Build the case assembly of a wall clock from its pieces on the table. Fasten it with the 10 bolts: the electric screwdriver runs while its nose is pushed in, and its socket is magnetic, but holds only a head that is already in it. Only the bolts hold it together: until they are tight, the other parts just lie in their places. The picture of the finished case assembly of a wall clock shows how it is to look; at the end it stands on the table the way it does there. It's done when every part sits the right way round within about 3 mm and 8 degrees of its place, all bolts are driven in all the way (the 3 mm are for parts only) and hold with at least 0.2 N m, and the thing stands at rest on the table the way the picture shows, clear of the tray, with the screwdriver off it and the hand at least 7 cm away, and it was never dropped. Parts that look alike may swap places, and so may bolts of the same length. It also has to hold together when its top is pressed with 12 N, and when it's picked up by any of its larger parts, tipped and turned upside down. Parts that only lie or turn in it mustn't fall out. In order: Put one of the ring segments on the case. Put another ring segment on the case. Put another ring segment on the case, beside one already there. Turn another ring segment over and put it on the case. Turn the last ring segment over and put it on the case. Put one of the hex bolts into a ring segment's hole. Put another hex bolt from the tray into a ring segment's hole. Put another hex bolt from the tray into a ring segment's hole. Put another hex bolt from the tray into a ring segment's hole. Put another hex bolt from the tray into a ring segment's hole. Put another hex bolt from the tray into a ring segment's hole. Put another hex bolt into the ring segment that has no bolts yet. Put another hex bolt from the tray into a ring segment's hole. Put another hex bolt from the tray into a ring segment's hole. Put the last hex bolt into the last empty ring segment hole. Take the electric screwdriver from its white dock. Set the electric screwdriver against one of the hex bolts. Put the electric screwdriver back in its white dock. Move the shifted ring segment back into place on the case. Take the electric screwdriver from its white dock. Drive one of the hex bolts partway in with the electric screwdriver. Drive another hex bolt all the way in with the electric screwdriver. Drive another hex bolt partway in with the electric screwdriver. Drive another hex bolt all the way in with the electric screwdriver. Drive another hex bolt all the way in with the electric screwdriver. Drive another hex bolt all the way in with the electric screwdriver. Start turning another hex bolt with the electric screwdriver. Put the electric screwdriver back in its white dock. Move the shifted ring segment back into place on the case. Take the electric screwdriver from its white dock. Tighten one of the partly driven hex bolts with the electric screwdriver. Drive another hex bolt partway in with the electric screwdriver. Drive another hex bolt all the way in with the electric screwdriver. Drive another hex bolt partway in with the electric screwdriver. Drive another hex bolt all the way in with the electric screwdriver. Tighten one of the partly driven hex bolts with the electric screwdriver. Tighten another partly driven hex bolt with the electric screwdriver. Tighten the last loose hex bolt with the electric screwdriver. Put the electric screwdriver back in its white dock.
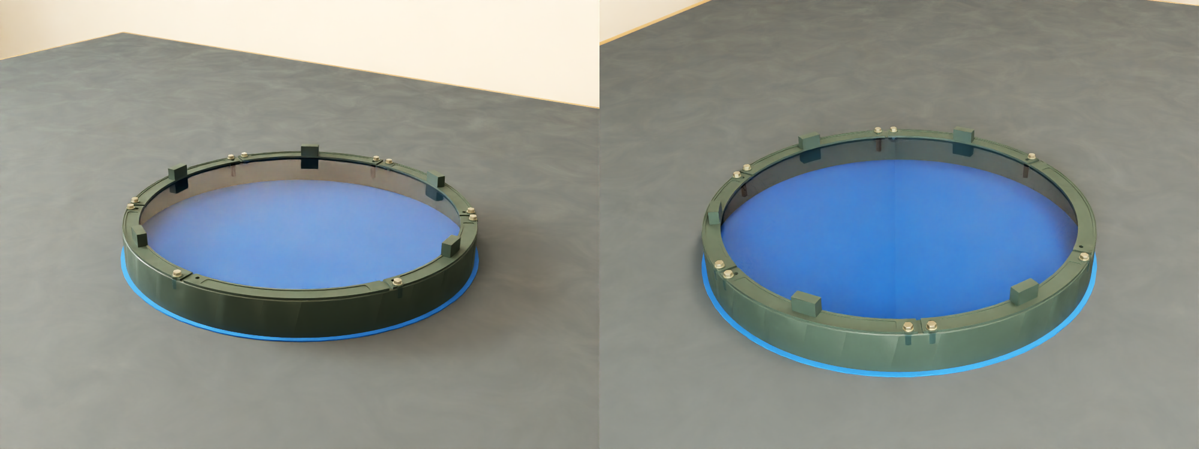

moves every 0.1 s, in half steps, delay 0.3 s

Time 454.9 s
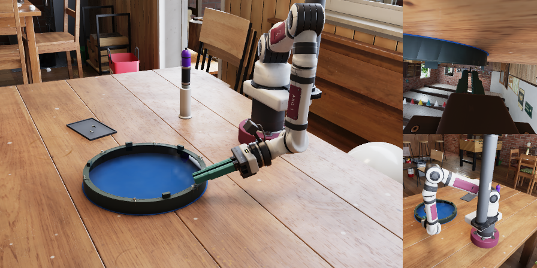C524 R497633483407533484518504402006

hold
hold
R498502499
hold
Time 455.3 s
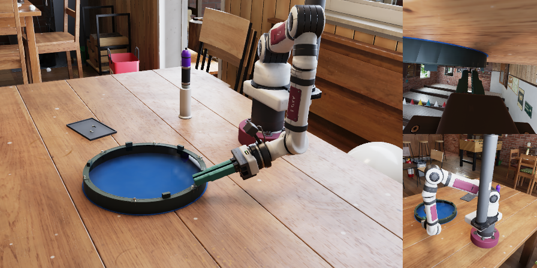C524 R497633483407533484518504402006

R501500498
R503500499
hold
R501500503
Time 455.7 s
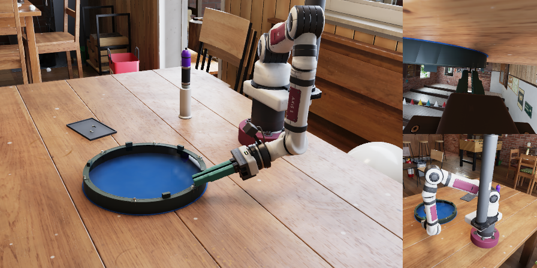C524 R497634483407533484518504402006

R499500502
R498500499
hold
R501502498
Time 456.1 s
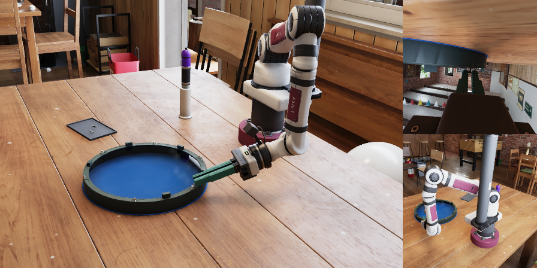C524 R497634483407533484518504402006

hold
hold
hold
hold
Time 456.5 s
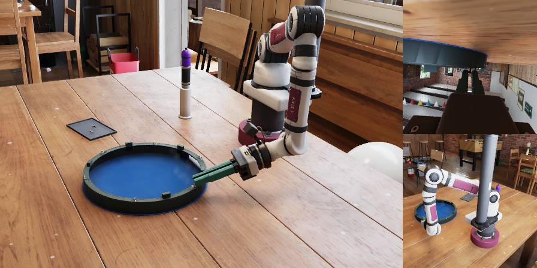C524 R497634483407533484518504402006

hold
hold
hold
hold
hold
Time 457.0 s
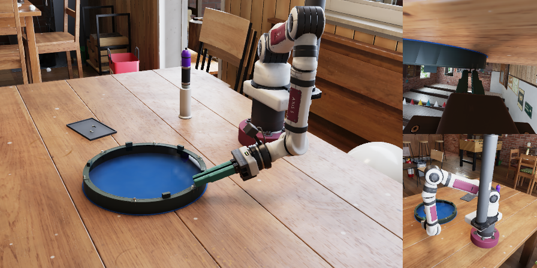C524 R497634483407533484518504402006

hold
hold
hold
hold
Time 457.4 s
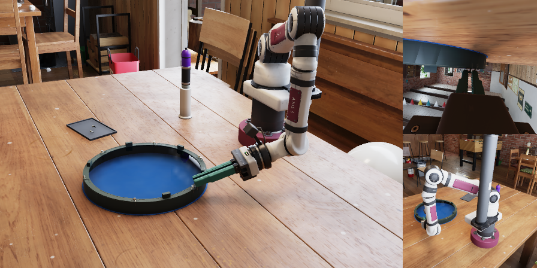C524 R497634483407533484518504402006

hold
hold
hold
hold
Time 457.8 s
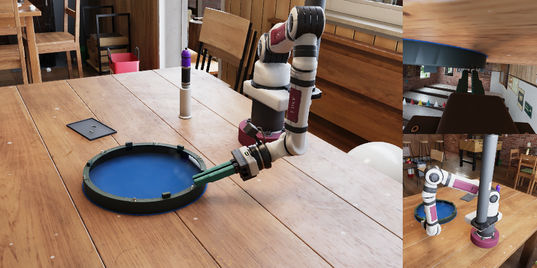C524 R497634483407533484518504402006

hold
hold
hold
hold
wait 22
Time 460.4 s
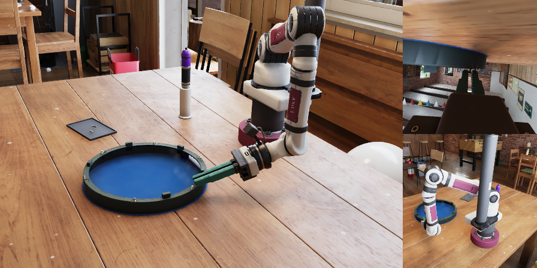C524 R497634483407533484518504402006

hold
hold
R500502500
R499502502500500500515
R500500500500500500505
R500500500
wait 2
